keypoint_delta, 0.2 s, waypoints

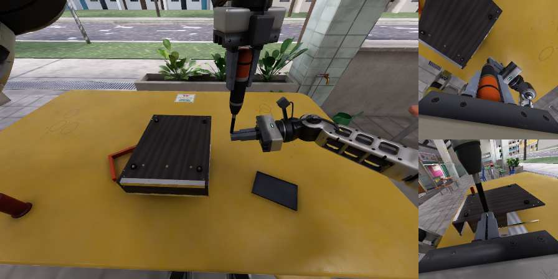R 77 295 310, -98 20 5, 5 0 100, 2. L 67 130 310, 0 100 1, 92 0 38, 34. Base. Head 0 45. Camera 487, 0 71 71, 100 0 0

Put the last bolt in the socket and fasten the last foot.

R500499500500502504500502495 L500499500491500495509500503 B500500500 E501500
